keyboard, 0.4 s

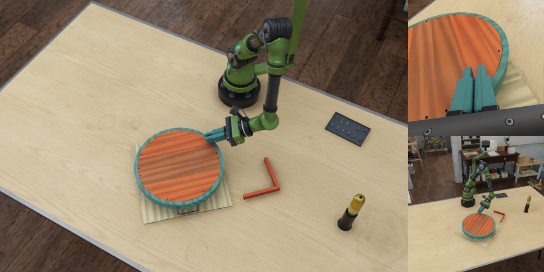R 11 1364 925, -91 42 -2, -2 0 100, 6. Camera 1468, 0 83 56, 100 1 0

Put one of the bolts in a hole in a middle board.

> a2 f6 x6
